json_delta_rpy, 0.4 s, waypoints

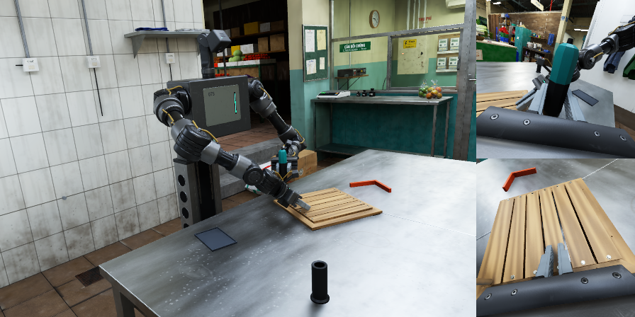R 593 -18 40, 33 70 -63, 91 -42 0, 10. L 465 7 163, 58 -82 1, -82 -58 0, 32. Base. Camera 1369 -1083 588, -71 66 -25, 69 72 -7

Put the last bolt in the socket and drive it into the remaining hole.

{"right": {"position": {"x": 0.2, "y": -0.9, "z": -3.1}, "rotation": {"roll": -0.3, "pitch": 0.3, "yaw": -0.1}}, "left": {"position": {"x": 1.5, "y": -0.4, "z": -6.0}, "rotation": {"roll": 0.3, "pitch": 0.5, "yaw": 0.0}, "grip": 0.00}, "base": {"forward": 0.0, "left": -0.1, "turn_left": 0.0}}
